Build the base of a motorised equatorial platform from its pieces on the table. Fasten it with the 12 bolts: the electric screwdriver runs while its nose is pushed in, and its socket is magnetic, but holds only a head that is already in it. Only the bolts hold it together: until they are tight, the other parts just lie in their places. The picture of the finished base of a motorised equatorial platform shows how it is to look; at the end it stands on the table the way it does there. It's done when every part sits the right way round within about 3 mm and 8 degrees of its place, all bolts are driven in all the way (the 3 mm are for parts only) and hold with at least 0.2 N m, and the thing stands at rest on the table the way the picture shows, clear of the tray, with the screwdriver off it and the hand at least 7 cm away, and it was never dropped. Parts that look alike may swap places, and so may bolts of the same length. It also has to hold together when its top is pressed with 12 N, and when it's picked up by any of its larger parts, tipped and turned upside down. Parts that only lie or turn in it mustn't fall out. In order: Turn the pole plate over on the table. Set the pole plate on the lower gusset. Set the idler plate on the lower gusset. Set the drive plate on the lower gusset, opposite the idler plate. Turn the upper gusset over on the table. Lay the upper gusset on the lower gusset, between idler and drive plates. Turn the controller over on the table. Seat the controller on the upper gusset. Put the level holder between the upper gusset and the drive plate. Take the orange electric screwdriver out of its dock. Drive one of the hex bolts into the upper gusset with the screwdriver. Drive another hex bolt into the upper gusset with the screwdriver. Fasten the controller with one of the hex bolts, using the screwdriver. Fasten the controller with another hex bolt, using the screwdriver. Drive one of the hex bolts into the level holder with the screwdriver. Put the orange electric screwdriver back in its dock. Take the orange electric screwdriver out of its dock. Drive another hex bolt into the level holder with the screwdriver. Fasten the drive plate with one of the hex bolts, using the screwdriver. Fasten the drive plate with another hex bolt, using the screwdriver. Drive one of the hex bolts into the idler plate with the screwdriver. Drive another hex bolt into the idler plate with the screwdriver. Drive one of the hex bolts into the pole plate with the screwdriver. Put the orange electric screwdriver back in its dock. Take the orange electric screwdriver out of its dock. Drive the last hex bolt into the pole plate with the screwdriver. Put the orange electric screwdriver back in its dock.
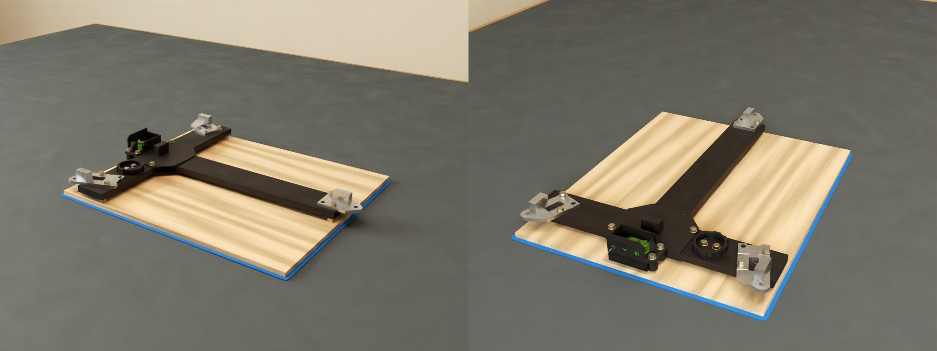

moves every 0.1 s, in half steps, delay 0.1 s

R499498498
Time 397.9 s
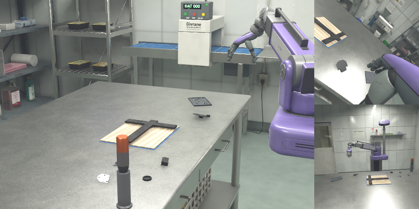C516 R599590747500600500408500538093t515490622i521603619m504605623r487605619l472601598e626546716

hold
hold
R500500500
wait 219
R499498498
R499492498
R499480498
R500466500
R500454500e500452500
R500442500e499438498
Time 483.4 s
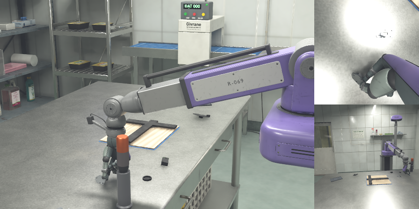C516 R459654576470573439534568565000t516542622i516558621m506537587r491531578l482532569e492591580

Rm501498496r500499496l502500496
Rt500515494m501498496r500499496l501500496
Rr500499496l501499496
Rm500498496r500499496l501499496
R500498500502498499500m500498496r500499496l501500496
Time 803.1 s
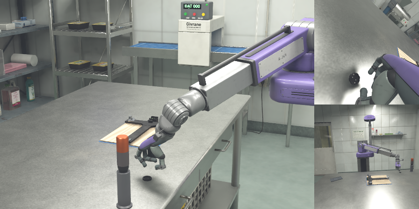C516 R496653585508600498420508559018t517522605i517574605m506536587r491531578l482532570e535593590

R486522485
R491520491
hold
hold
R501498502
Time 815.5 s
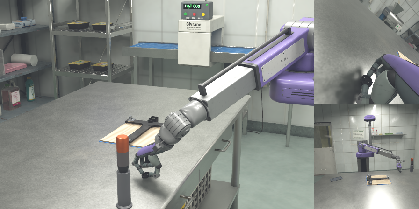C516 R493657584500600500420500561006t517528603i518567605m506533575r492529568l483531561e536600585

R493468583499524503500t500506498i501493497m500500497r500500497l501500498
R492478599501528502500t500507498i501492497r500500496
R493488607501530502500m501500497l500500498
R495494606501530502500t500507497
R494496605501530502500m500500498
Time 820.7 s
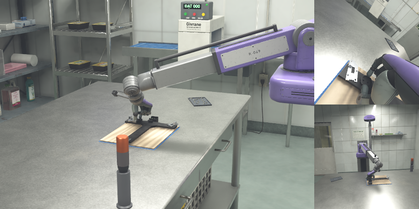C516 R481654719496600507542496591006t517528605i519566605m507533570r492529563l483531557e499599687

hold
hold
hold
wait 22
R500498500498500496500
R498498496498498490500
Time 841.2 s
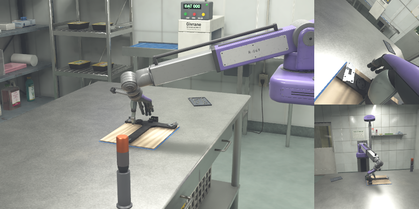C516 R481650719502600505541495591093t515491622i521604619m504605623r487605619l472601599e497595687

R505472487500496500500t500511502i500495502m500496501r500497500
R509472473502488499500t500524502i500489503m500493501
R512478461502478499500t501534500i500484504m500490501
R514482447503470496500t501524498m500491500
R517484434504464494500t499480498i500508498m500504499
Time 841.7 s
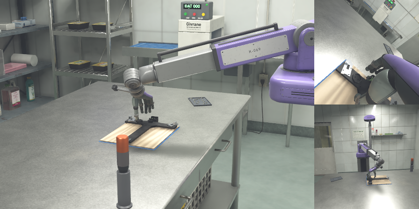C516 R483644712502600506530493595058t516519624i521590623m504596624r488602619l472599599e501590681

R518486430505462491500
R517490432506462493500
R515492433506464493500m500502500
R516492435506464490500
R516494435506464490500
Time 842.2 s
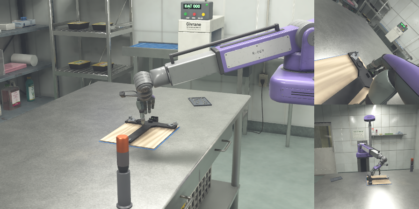C516 R487642693506599513495487599091t515495622i521600620m504601623r488602619l472599599e513589664

R516496435506464493500
R516494435507464492500
R517492432507464492500
R518492431507464492500
R518494431509464491500
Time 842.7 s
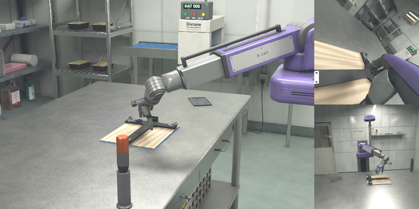C516 R491640676508597523461482590092t515494622i521600620m504601623r488602619l472599599e524589648

R517496434509464491500
R516496435509464491500
R516494437509464491500
R517492434510464493500
R517492434512464492500
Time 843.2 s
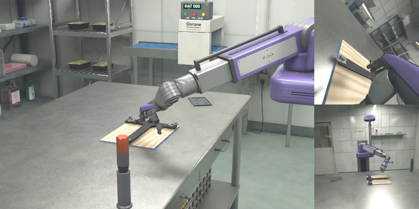C516 R495639658506593535431478569092t515494622i521600620m504601623r488602619l472599599e535590634

R515494433512466492500
R515494433513466494500
R513492434513466494500
R513492434513466494500
R510494433514464493500
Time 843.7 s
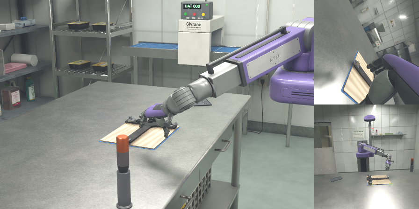C516 R498637640499588548412477541092t515494622i521600620m504601623r488602619l472599599e546590621

R510494433514464493500
R509492431515466495500
R509494429516466497500
R506494429516466497500
R504496429516466497500
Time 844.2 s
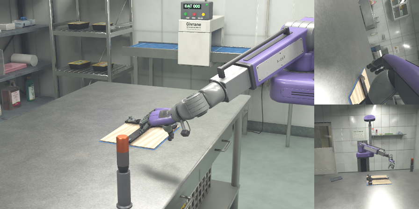C516 R500635621485580558403478506092t515494622i521600620m504601623r488602619l472599599e554591609

R503496428516466497500
R503498428519468498500
R501498427519468498500
R498494426520468499500
R499492423520468499500
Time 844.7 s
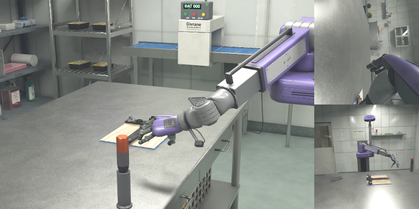C516 R500634601468569565405482473092t515494622i521600620m504601623r488602619l472599599e559594597

R499492423521468501500
R497494424521468501500
R497494424521468501500
R499494423521470503500
R501494422521470503500
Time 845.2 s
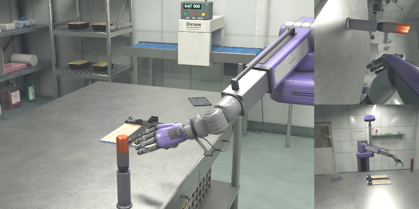C516 R498632580449556565418490444092t515494622i521600620m504601623r488602619l472599599e562596584

R500494425524470504500
R500494425525470506500
R497494424523470507500
R494494423523472507500
R492494422525472506500
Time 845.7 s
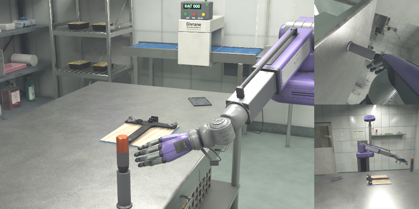C516 R497630558429538559437503423092t515494622i521600620m504601623r488602619l472599599e564599571

R491496420526472508500
R491498420524472509500
R489498426522476509500
R490498436520480508500
R486498456513486505500
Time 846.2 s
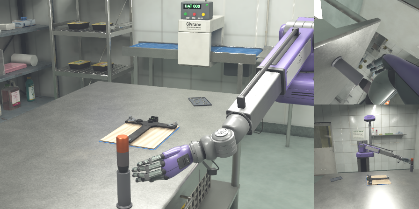C516 R494629536414520548455518412092t515494622i521600620m504601623r488602619l472599599e562602557

R481496474
R486496489
hold
R501498502
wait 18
R499498503
R488498508
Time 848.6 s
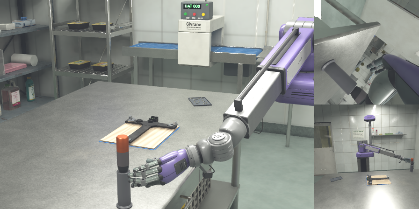C516 R491629531412517545459521411092t515494622i521600620m504601623r488602619l472599599e559603552

R474498515
R458496522
R442496527
R430498535
R428500539
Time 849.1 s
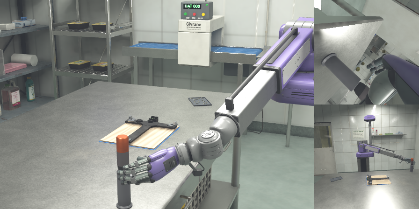C516 R482629535412517545459521411092t515494622i521600620m504601623r488602619l472599599e552603555

R435498535
R445498528
R463498520
R477498513
R483498510
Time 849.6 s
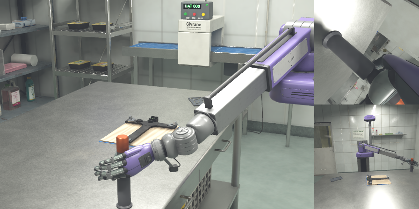C516 R466629542412517545459521411092t515494622i521600620m504601623r488602619l472599599e538603562

R483498510
R490498507
R497498504
hold
hold
hold
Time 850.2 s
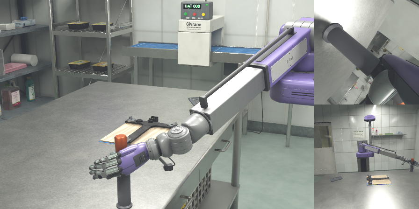C516 R463629544412517545459521411092t515494622i521600620m504601623r488602619l472599599e535603563

hold
Rt501502500i500495501m500499500l500499501
Rt507516502i500470501m500485501r500492501l500498501
Rt512535499i500448487m501452489r500469500l500486505
Rt517559485i498442459m501438467r502436477l505452499
Rt511548485i497462455m501448453r504438456l509437477
Rt505533484i498485468r503461456l508449461
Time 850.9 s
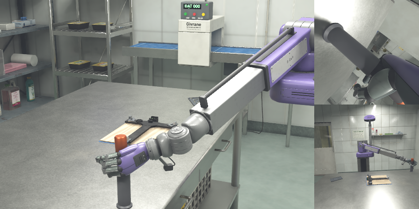C516 R463629544412516545459521411000t530540617i520538596m505544603r489551610l474565605e535604563

Rt502516491i500499488l505477466
Rt501514491i500497489m500498493l501494484
Rt500515490i500496488r500499497l501499492
Rt499515489i500495489m500499496r500499496l501498489
Ri500497491r501499495l502498488
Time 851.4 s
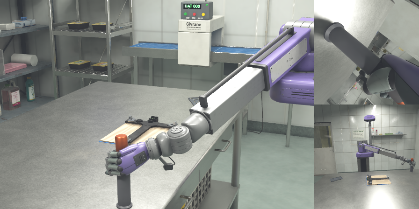C516 R463629545412516544460522411000t536559605i519534577m506529576r491527575l480530573e535603564

R497492499498502501500t498511492m500500496r501499494l503498487
R499482498t498511493i500498492r500499493l503498486
R500462500t497511493i500497492m500500496r500499492l503499485
R500442500t497511493r500499491l503499484
R503420501t498511493r500499490l503499483
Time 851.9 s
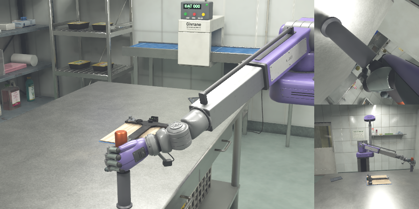C516 R463624545412515544460523411000t535564601i519533575m506529575r492527573l480530572e534601564

R501406502t498511493i500497492r500499490l503499482
R500400500t498511493i500496492m500499496r500499489
R500402500r500499488l503500481
R502418499t498511494i500496491l503500480
R499440498i500496491r500499487l503500479
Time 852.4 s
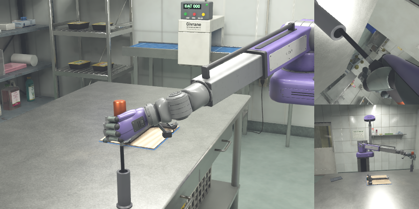C516 R462602545412516544460523411000t534566601i519533575m506529574r492526572l480530572e535581565

R500464500l503500478
Ri500495490r500499487l503501479
Rt498510493r499500486l503500479
Rl503500478
hold
Rr500500485l503500476
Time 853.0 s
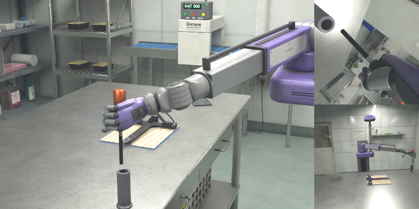C516 R462596545412516545459521411000t535566602i519532574m506529574r491526572l480529571e535574564

R501496502499500498500t498509493i501496490l503500477
Ri501496489r500500484
hold
Rl503500476
Rt497508495r500501483
hold
Rl502500475
Ri500496489r499501482
Rt498508495m499500497
hold
Rt498507496i500496488r500502482
Rm500500497r500502481
hold
Ri501496488
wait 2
Rm501500497l503500475
hold
Rt498507496
hold
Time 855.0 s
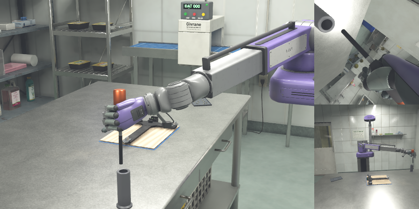C516 R462596545412516545459521411000t535566602i519531574m506529574r492526571l480528571e535574564

Rm500500498
Rr500502480
hold
Rt497507495
hold
Rr499502480
Rt498506496i501497488
Rl502500475
hold
Rm499500498
hold
Rl502500475
Rt497505497
hold
Rl501500475
hold
Ri501497487m501499498
Rt498505497
Rl502500475
hold
Rm500500498
Rr500502479
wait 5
Rt498504497
hold
hold
Ri500497488
Rt498504498m499500498
hold
hold
hold
Rt498504498
Ri501497488
hold
Rt499504498m501501499
hold
hold
hold
hold
Rt499505498m500500498
hold
hold
hold
Ri500498489
Rm499499498
Rr499502480
Rt498505496
hold
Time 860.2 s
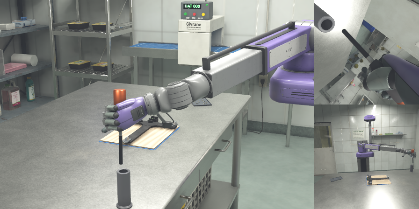C516 R462596545412516545459521411000t535566601i519531573m505529574r492525571l480528571e535574564

Rm500500499
Rl501500475
hold
Rt499504498
Rm501500499
hold
hold
hold
Rl502500475
hold
hold
Ri501498490
Rm499500498
Rr500502480
hold
hold
hold
Rt498504498i500498490
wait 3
Rm501500499
Rr499502480
hold
R503496507499500498500
R508498523501502497500
R515498541502504495500
R521498563506508493500
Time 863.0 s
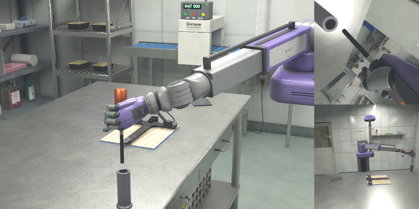C516 R463596548413517546458522412000t536565602i519531573m506529574r492525571l480528571e535574566

R524498579507510492500i500498491l501500475
R525500590506510490500m499500499
R525502594508510489500
R525504599508512489500
R525506599507512488500
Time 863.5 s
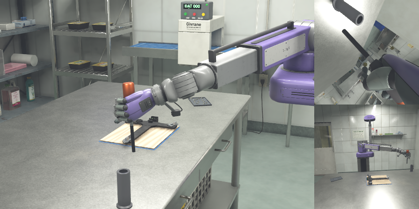C516 R470597570418519554453532417000t536565602i519531573m505529574r492525571l480528571e541572581

R526504601507512488500
R527502598507512488500
R526500596507512488500i501498491
R525500599508514485500l502500475
R523502600507514486500
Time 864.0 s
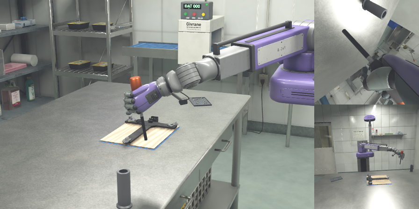C516 R476598597426523563449542425000t536565602i519531573m505529574r492525571l480528570e546569599

R524504602507514486500m501500498
R524504606507514486500
R523504604504514485500
R523506604504514485500
R523508604504514485500
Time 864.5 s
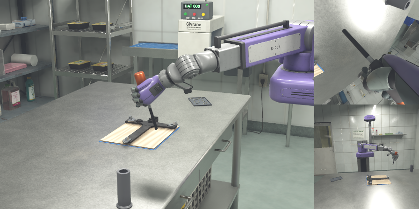C516 R483601625437528573447553434000t536565602i519531573m506529574r492525570l480528570e549566617

R523508604504514485500m500500499r500502481
R523508604503514483500
R524510606501516484500
R521510605501516484500
R520510608501516484500
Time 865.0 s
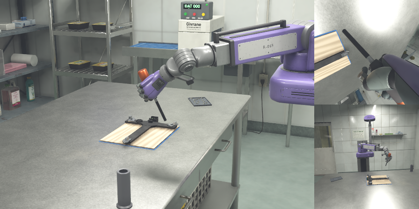C516 R489604653451533581447562442000t536566602i519531573m506529574r492525570l480528570e549565636

R522510607499516485500i500498492
R523510604499516485500
R525510603499516485500m499500499
R525510603497516484500
R525510603495518485500
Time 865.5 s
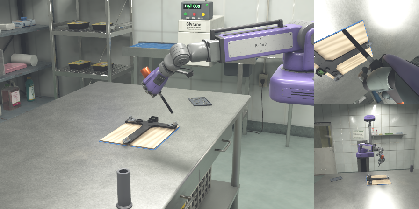C516 R496608682468539586449570450000t536566602i519531573m505529574r492525570l480528570e548564655

R527510603496518486500t499503498
R531510603496516486500
R533512606494516487500
R533512606494516487500
R532514604494516487500m501500499
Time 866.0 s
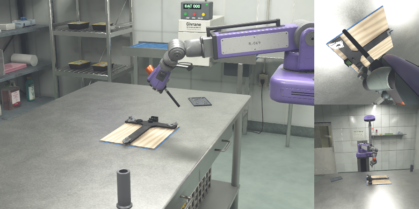C516 R504612710486545588451574454000t536566601i519531573m505529574r492525570l480528570e546564676

R534512604492518488500
R534510604490518489500
R532510604490516489500
R531512603490516489500
R533514602491516491500
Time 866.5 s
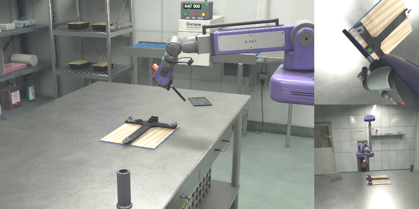C516 R513616738505552585453576456000t536566601i519531573m506529574r492525570l480528570e545565700

R534512599489514492500
R534512599488514493500r499502482
R533512602488514493500
R536514603488512494500
R537514602487512495500
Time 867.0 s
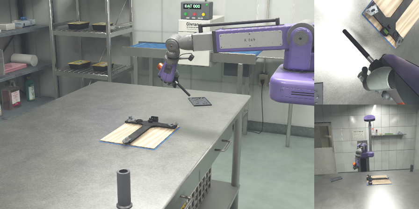C516 R522621765520560577453575454000t536566601i519531573m506529574r492525570l480528570e544566726

R539512601487512495500i501498493m499500499
R538512604488510497500r500503482
R539514605487510500500
R540514603487510500500
R540514603487508500500
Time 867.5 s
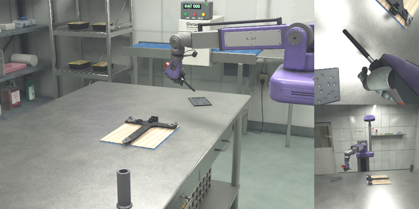C516 R533626793529569567450570449000t536565601i519531573m505529574r492525570l480527570e547569756

R536512600487506502500
R535512596486504502500t498503499m501500499
R532516587487504502500
R526518569490504502500
R515518541
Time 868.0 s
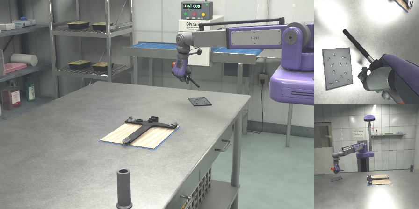C516 R542632818532576556447563444000t536565602i519531573m506529574r492525570l480527570e553572786

R509514520t498504498
R504506505500500500500i500498493
hold
hold
R501494497501500502500r500503483
hold
